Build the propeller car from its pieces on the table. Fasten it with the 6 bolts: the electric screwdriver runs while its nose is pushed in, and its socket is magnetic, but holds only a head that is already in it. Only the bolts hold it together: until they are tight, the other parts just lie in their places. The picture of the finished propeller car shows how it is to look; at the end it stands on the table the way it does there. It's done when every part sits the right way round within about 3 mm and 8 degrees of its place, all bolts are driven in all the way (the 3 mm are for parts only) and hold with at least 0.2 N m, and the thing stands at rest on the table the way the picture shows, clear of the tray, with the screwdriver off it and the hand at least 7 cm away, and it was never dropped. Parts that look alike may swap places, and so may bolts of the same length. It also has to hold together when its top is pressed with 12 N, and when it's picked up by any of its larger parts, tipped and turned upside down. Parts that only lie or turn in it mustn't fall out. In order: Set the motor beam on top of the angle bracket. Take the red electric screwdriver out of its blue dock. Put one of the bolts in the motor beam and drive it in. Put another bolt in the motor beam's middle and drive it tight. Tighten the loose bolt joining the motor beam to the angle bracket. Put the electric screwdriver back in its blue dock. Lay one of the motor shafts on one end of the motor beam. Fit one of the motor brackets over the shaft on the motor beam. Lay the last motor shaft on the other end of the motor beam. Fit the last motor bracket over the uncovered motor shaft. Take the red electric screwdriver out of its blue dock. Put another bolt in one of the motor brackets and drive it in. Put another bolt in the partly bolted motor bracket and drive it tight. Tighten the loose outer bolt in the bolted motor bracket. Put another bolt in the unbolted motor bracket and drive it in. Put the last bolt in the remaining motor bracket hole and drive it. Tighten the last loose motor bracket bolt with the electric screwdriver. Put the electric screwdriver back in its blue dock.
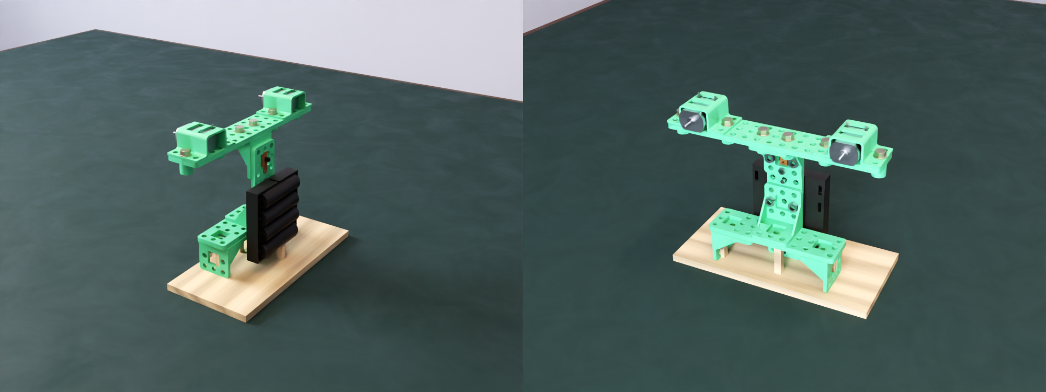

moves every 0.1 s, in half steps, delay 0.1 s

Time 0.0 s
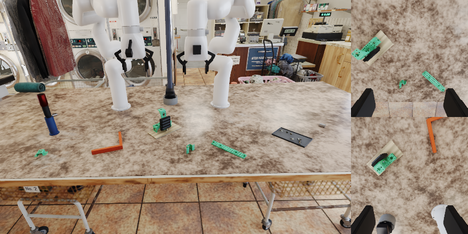C527 R456554477500600500400500499089e388493559 L524559477500600500600500500089e585492565

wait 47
L501502498500500500460
L505508494500496500460
L511520485500492500460
L520538470500486500460
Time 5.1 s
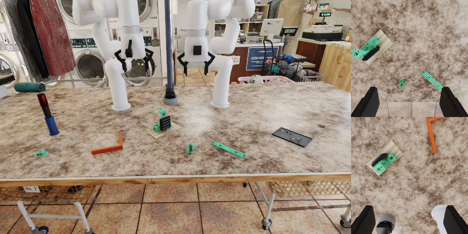C527 R456554477500600500400500499089e388493559 L524560476500600500600500502076e585492565

L528554458500480500500
L534564450500476500500
L537570442500472500500
L540572441500470500500
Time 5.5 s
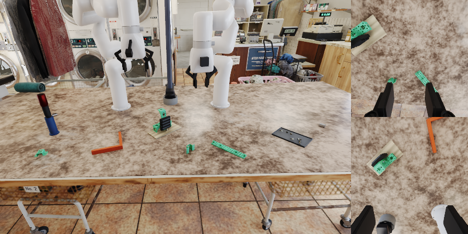C527 R455554477500600500400500499089e388493559 L530571467500600500599500517040e581491561

L542574442500470500500
L540572441497470501500
L541576440497470501500
L539574439497470501500
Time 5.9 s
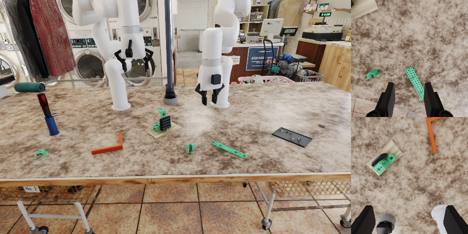C527 R455554477500600500400500499089e388493559 L540588453500600501592500540041e572491548

L541578440498470499500
L538576441498470499500
L538576441497470501500
L537572444497474501500
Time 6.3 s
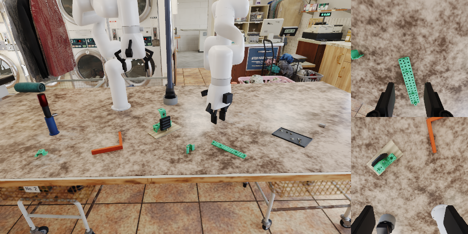C527 R456554477500600500400500499089e388493559 L548605440500600501581499559041e564494533

L535570448497476501500
L525564459500480500500
L521558468500484500500
L513546477497490501500
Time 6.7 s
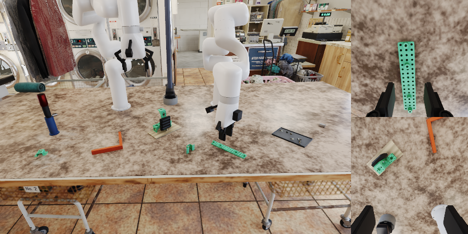C527 R456554477500600500400500499089e388493559 L554618431500600501571499571041e559500519

L506536487
L502524495498498499500
L500514500
hold
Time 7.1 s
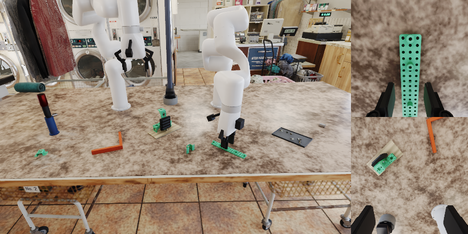C527 R455554477500600500400500499089e388493559 L555624430500600500569500573041e558503516

L499502502
hold
L500500500
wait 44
L500504500
L502508501
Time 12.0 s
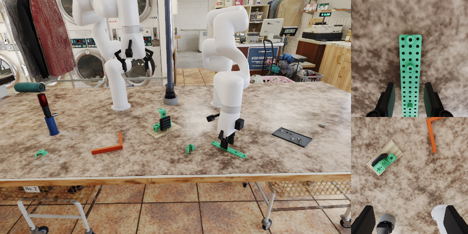C527 R455554477500600500400500499089e388493559 L555624430500600500569500572041e557503516

L502512501
L502514501
L500516500
L502514501
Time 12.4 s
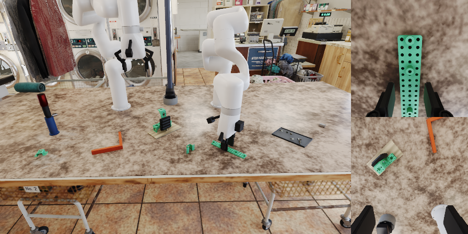C527 R455554477500600500400500499089e388493559 L555627430500600500569500572041e557504514

L502508501
L500504500
hold
hold
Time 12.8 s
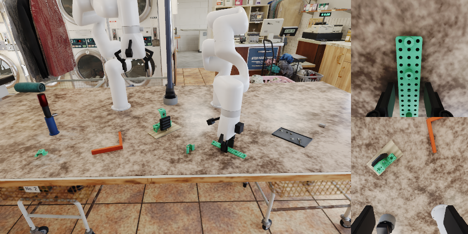C527 R455554477500600500400500499089e388493559 L555629430500600500569500572041e557504513

L501500498500500500460
hold
hold
hold
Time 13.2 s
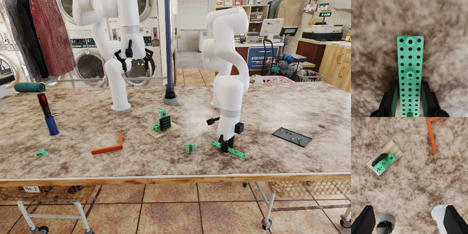C527 R455554477500600500400500499089e388493559 L555628430500600500569500572030e557504513

hold
hold
hold
hold
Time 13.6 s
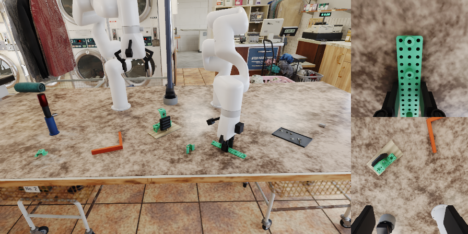C527 R455554477500600500400500499089e388493559 L555628430500600500569500572028e557504513

L502500501
L502496501
L502490501
L501480498
L498472499
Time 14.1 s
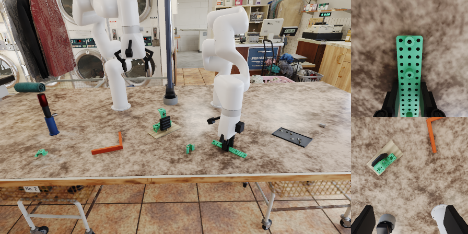C527 R456554477500600500400500499089e388493559 L556627430500600500569500572028e557503515

L498476499e498492514
L497484501
hold
L501496498
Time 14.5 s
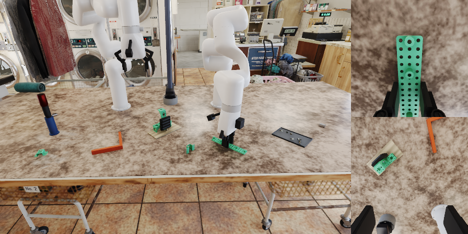C527 R456554477500600500400500499089e388493559 L556623430500600500569500572028e557502517

hold
L498500499
hold
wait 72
R503500499501502498460 L499494502499500502500
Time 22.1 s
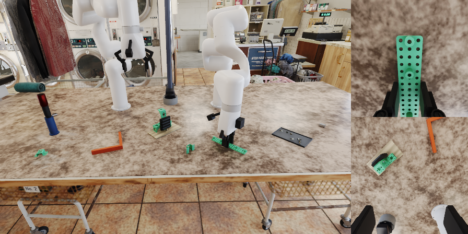C527 R456554477500600500400500499089e388493559 L556623430500600500569500572028e557502517

R510504498502508492460 L496478505499498506500
R520506496503518484460 L485458513501494518500
R531510494504530473460 L468438527503486537500
R544512491506540463460 L455428541507482552500
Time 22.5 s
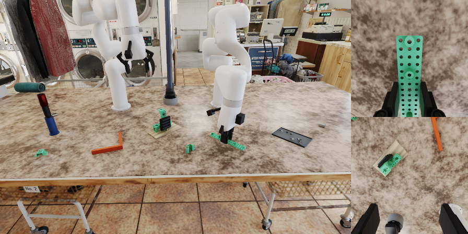C527 R460555476511599501401511512071e387493559 L552615433487599500564509576028e562498522

R549516489508544458468 L448424547508480559500
R552516487512546455500 L444422549509480561500
R552518487515548454500 L444418549511480562500
R552518487520548452500 L445418552513482563500
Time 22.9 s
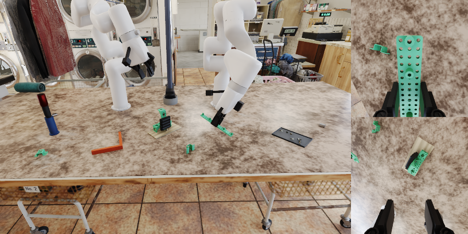C527 R471558473541591501418536545039e385494560 L541599443447585501545527585028e569493534

R554514487522544451500 L448420551516484562500
R553514485526540453500 L449420549517484563500
R555516486529538452500 L445416548519486564500
R551516486532536453500 L448418547518490561500
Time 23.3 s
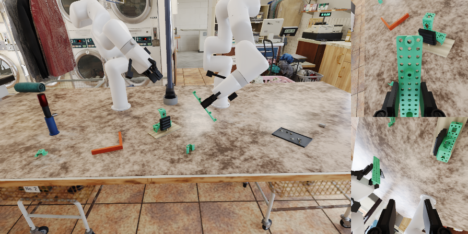C527 R482561470569573500450547573039e384494557 L530582453416555500521531593028e573491543

R550518488535534452500 L447416548519490564500
R548516491537530453500 L452420546521492560500
R548518491540528452500 L458426544521496556500
R551514490538524456500 L468438536516496547500
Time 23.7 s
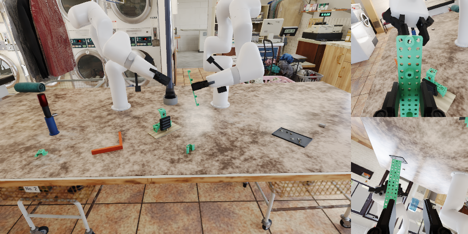C527 R492565468589546499483534593039e387493548 L520565463401516500504523597028e574491548

R549514489532518464500 L479458526511498534500
R544506490521512472500 L489478515507500519500
R539506492513508482500 L495492506503500508500
R533504495507504490500
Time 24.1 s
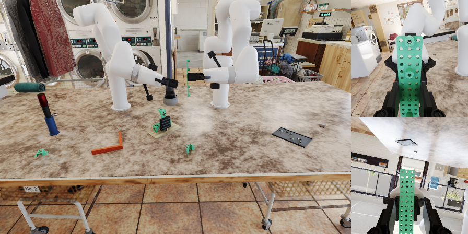C527 R501567466596529497497519598039e396492543 L517559467400501499499518598028e575491549

R523504497
R512502499501502498500
R506502501
R502502501
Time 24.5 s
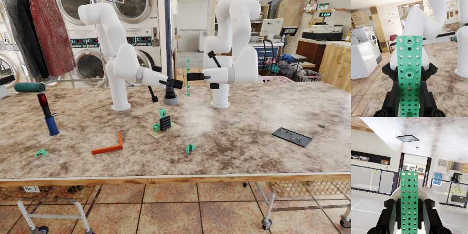C527 R505568466597526496500517599039e404491542 L517559467400500499499518598028e575491549

hold
hold
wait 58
R503500499
R505502498
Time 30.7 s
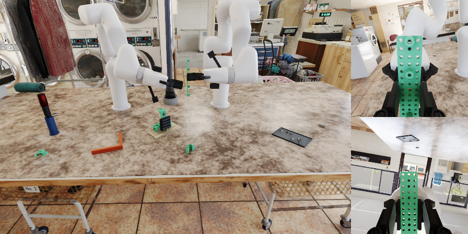C527 R505568466597526496500517599039e404491542 L517560467400500499499518598028e575491549

R513504500
R520506500
R524506500498498499500
R521504498
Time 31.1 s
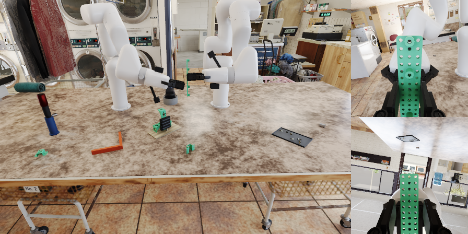C527 R508569466597526496500517599039e408491542 L517560467400500499499518598028e575491549

R516502499
R511502501
R504502500
hold
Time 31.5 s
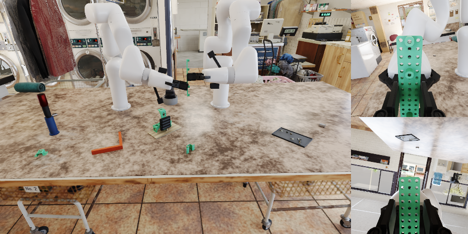C527 R511569465597525496499518598039e413492542 L517560467400500499499518598028e575491549

hold
R500500500500502500461
hold
hold
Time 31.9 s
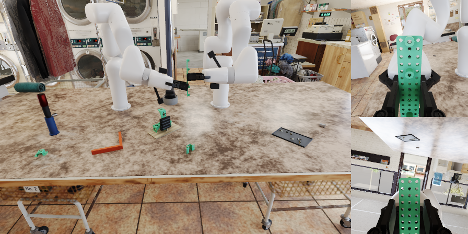C527 R511569465597525496500518598037e412492542 L517560467400500499499518598028e575491549

hold
hold
hold
hold
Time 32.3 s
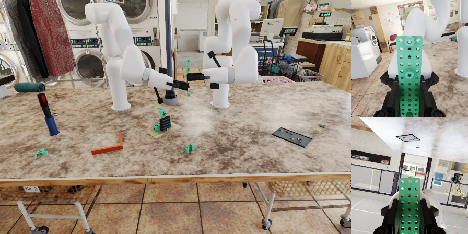C527 R511569465597525496500518598028e412492542 L517560467400500499499518598028e575491549

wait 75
L500500500500500500514
L500500500500500500509
hold
hold
